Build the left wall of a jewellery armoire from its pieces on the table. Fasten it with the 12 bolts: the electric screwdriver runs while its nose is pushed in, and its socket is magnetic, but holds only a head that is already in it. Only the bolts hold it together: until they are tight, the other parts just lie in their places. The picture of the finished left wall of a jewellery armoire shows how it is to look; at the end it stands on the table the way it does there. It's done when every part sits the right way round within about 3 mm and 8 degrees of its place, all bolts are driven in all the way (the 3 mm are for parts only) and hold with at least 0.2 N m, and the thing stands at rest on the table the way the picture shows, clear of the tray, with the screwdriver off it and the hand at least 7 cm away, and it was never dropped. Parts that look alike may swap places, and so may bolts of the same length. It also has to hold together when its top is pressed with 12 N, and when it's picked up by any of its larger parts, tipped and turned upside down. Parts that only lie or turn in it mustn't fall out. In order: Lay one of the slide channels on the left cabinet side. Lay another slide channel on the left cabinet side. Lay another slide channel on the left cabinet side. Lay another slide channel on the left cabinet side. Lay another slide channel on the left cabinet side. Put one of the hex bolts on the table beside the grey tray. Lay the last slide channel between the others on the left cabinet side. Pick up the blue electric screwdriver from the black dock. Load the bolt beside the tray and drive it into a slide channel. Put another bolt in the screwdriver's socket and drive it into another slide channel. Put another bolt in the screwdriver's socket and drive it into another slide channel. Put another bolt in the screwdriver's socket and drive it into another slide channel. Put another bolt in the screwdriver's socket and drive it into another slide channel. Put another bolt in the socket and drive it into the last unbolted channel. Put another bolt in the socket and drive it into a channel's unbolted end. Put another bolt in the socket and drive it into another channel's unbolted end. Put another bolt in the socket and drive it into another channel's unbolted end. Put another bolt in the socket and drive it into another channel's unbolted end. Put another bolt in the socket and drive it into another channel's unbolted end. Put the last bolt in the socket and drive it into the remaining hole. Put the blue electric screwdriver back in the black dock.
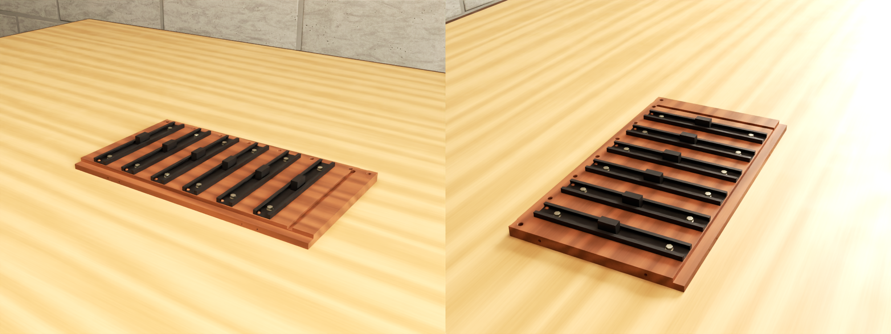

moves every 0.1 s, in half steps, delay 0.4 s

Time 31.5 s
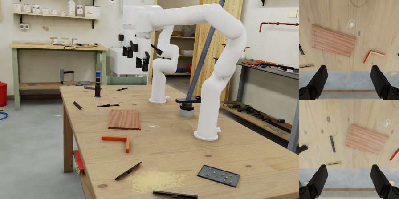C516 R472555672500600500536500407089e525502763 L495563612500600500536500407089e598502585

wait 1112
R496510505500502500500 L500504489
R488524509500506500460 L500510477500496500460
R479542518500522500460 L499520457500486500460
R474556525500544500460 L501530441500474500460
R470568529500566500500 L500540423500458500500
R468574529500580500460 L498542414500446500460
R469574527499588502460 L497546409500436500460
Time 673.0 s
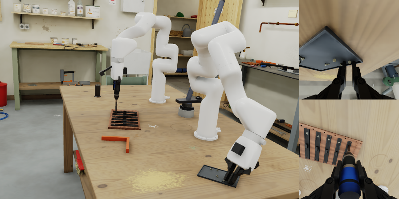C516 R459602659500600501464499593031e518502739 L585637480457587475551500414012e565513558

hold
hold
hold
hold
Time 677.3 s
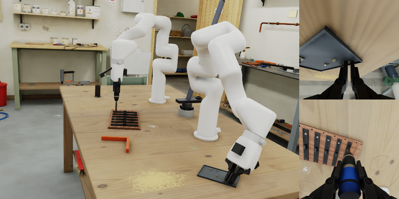C516 R459604659499600500464499593031e518502738 L585637480457587475551500414006e565513558

hold
R502514505
hold
R502514505
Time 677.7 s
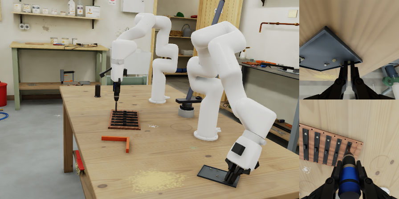C516 R459605659499600500464500593031e518502738 L585637480457587475551500414006e565513558

hold
hold
R502514505
hold
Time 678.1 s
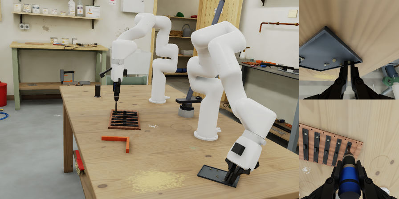C516 R459605659499600500464500593031e518502738 L585637480457587475551500414006e565513558

R503514503
hold
R503516503
hold
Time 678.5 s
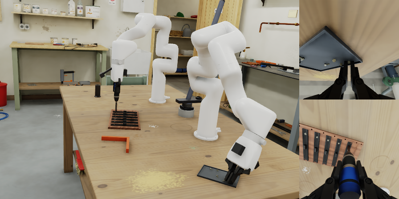C516 R459605659499600500464500593031e518502738 L585637480457587475551500414006e565513558

hold
hold
hold
R502514505
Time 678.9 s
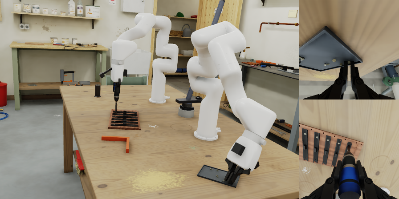C516 R459605659499600500464499593031e518502737 L585637480457587475551500414006e565513558

hold
R502516507
hold
hold
